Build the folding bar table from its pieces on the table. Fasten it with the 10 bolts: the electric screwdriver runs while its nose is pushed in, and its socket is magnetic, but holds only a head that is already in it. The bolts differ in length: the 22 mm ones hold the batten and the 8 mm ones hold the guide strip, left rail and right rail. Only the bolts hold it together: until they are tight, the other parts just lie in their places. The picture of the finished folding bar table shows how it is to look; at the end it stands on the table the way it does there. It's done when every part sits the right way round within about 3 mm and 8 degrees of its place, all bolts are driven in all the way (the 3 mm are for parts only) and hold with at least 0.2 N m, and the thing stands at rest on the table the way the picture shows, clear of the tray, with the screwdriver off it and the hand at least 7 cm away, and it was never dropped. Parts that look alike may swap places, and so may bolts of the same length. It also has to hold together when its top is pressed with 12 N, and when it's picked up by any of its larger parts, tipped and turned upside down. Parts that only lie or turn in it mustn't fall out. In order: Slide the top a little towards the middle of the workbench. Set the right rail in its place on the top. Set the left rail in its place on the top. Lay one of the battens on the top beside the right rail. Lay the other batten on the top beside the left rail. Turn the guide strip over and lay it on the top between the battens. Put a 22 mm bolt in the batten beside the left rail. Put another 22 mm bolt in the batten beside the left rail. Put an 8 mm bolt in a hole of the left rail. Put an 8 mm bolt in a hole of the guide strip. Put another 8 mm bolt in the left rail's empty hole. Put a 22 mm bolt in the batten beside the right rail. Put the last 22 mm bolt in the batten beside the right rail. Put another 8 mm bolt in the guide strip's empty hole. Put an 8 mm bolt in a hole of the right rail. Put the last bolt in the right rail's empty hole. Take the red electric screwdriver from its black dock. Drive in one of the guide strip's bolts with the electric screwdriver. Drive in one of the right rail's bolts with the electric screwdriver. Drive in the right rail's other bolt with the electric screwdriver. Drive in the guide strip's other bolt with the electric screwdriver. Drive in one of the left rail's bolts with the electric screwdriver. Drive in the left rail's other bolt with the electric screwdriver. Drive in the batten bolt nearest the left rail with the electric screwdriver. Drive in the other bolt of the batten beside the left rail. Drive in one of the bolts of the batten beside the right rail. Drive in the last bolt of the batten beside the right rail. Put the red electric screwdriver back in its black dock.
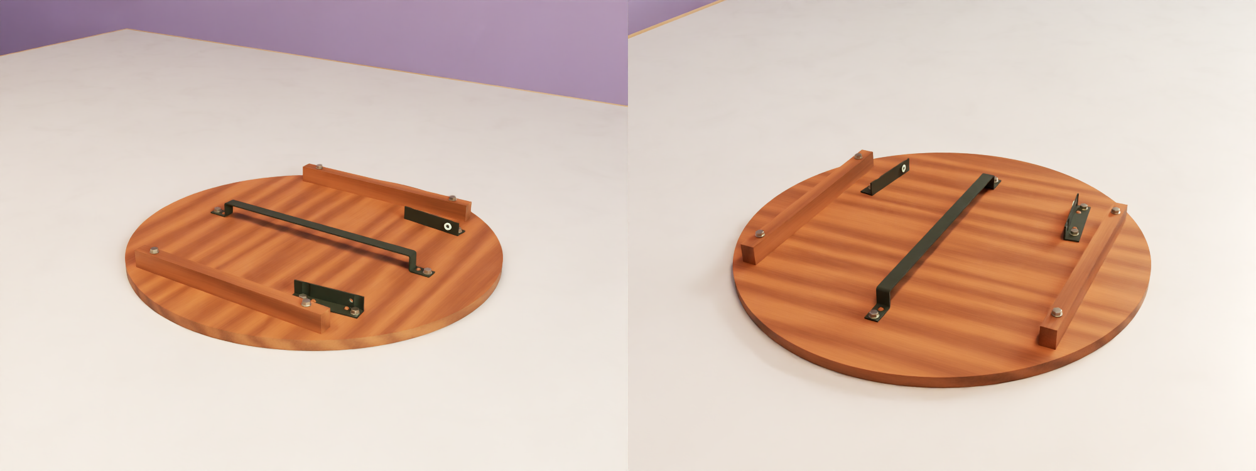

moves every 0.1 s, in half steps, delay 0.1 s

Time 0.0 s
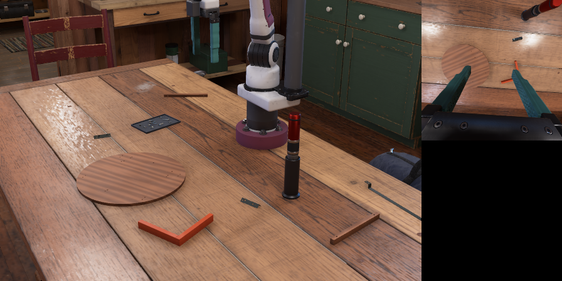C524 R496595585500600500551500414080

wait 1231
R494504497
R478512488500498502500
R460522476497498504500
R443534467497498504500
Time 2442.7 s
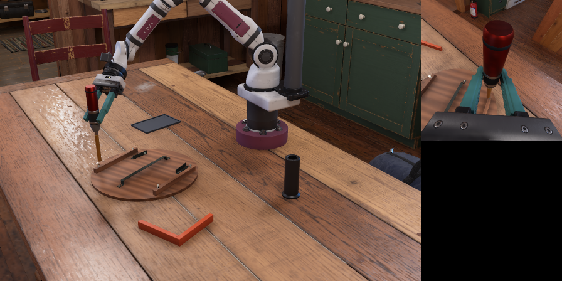C524 R415643599471554421406500535030

hold
hold
R500498500
hold
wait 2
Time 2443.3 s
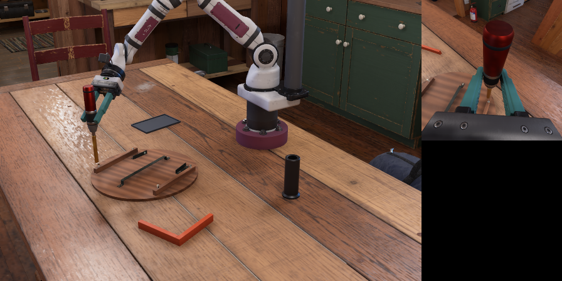C524 R414643599471553420406501535030

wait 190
R499500504
R502504513
R503508517
R500510512
R499508508
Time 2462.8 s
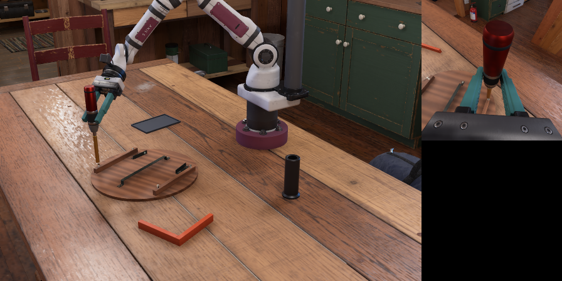C524 R414644601470553420406501535030

hold
hold
hold
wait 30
R500498500500502500500
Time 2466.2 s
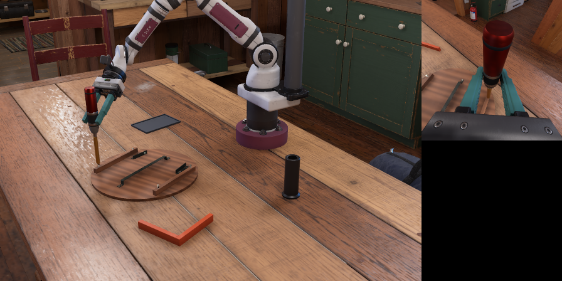C524 R414645602471553420406501535030

R500498500500504500500
hold
hold
R502500500
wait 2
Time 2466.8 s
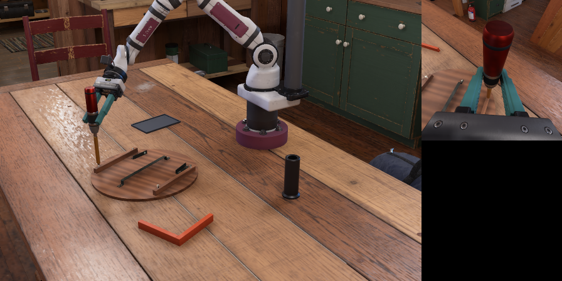C524 R414645602469553421407501537030

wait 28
R500498498500494500500
R500498498500490500500
R500498500498492500500
hold
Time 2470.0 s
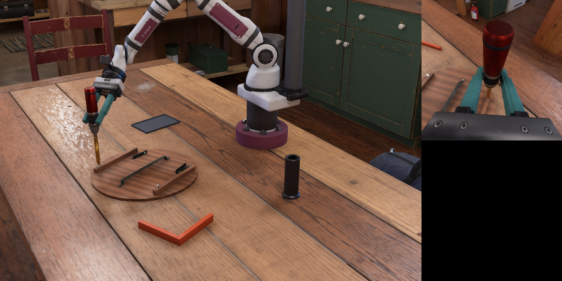C524 R414645602472553420406501533030

hold
hold
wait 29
R500500502500504500500
R497500504500510500500
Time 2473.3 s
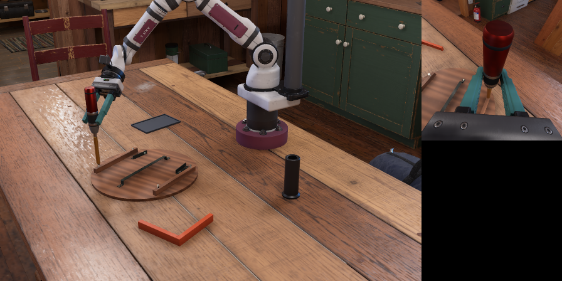C524 R414645602474552419405501532030

R499498504500510500500
R500498502
hold
hold
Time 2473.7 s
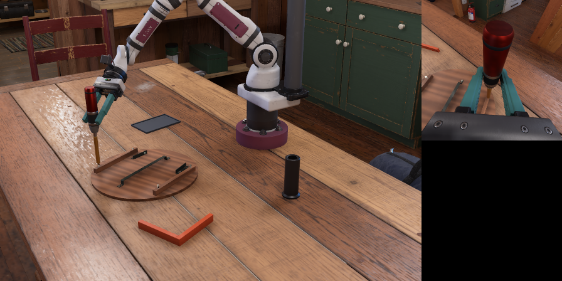C524 R414645602469552421407501537030

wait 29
R500500500
R500502500
R500504500
R500504500
R500506500
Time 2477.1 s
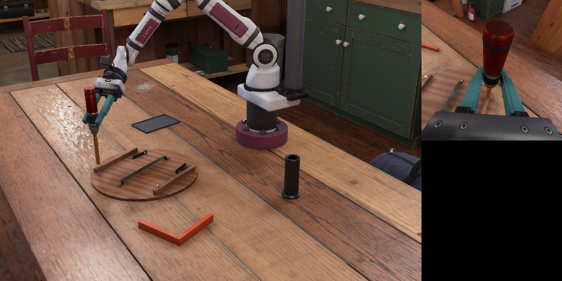C524 R414645602469552420407502537030

R500508500
R500508500
R500510500
hold
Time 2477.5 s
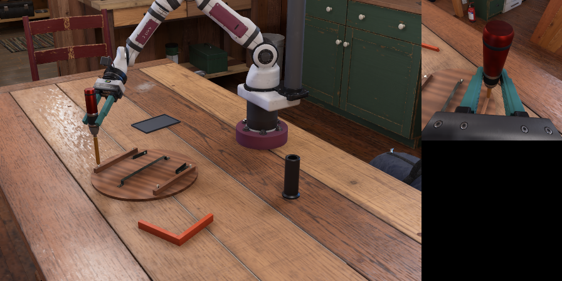C524 R414646602469552421407502537030

R501508496
hold
R500508498502500502500
hold
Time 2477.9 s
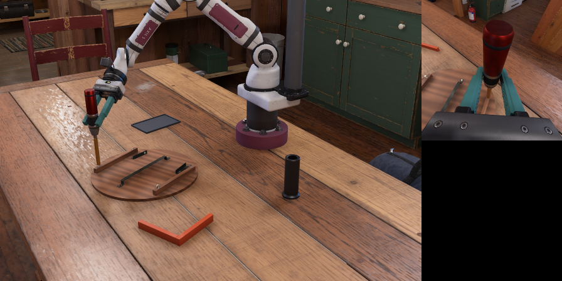C524 R414647602469552420407502537030

R500506500
hold
hold
hold
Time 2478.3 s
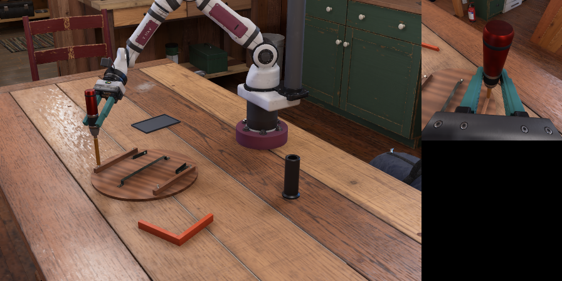C524 R414647602469552420407501537030

R498506500
hold
hold
R500506500
